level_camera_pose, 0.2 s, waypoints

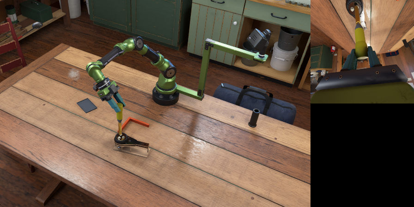R -136 1066 1215, 56 76 -32, 49 0 87, 34. Camera 1348, 2 65 76, 100 -3 0
R466766554556576468549500587034

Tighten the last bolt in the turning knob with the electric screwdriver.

R466767554556576469549500587025
